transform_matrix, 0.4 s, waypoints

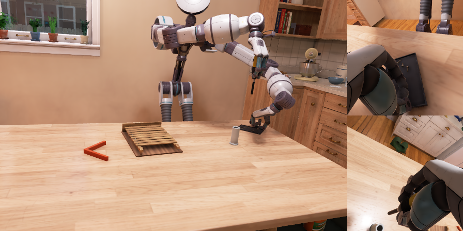R 883 79 381, -14 -3 -99, 96 -25 -13, 19, tips 22 39 153, 34 78 154, 9 80 154. L 687 291 13, -15 10 -98, 58 81 0, 0, tips 24 -49 133, 28 -65 135, 9 -56 78. Base. Camera 2050 -702 539, -91 30 -29, 29 96 8
right matrix: 0.247 0.959 -0.141 0.883 0.967 -0.254 -0.031 0.079 -0.065 -0.128 -0.990 0.381; gripper: 0.019; thumb: 0.022 0.039 0.153; index: 0.034 0.078 0.154; middle: 0.009 0.080 0.154
left matrix: -0.802 0.580 -0.146 0.687 0.571 0.815 0.100 0.291 0.176 -0.003 -0.984 0.013; gripper: 0.000; thumb: 0.024 -0.049 0.133; index: 0.028 -0.065 0.135; middle: 0.009 -0.056 0.078
base: 0.000 0.000 0.000

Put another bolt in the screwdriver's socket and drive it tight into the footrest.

right matrix: 0.247 0.959 -0.140 0.882 0.967 -0.254 -0.031 0.079 -0.065 -0.128 -0.990 0.383; gripper: 0.005; thumb: 0.022 0.062 0.145; index: 0.032 0.069 0.151; middle: 0.008 0.066 0.148
left matrix: -0.814 0.565 -0.133 0.691 0.539 0.821 0.187 0.286 0.215 0.080 -0.973 0.035; thumb: 0.024 -0.053 0.131; index: 0.028 -0.062 0.134; middle: 0.009 -0.055 0.079
